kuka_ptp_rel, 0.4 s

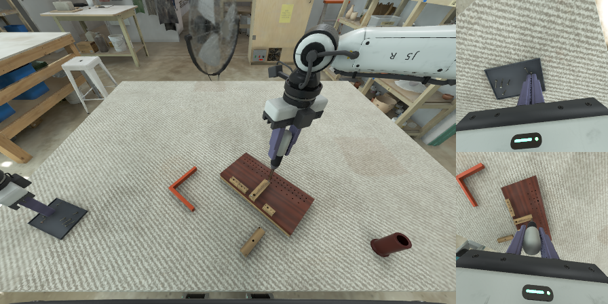R joints 110 35 -105 99 -74 83 42, 460 -147 210, 0 1 -100, 34 -94 -1, 34. L joints 49 84 -70 76 -89 69 149, 366 610 15, 0 0 -100, 38 92 0, 2. Torso joints 348. Base. Head 0 48. Camera 149 0 555, 67 0 -74, 0 -100 0

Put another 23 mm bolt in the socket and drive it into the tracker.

R: PTP_REL {A1 -0.26, A2 -0.03, A3 -0.11, A4 0.11, A5 -0.25, A6 -0.29, A7 0.13}
R: GRIP(0.5)
L: PTP_REL {A1 0.40, A2 0.44, A3 0.37, A4 0.40, A5 -0.03, A6 0.78, A7 0.03}
L: GRIP(0.1)
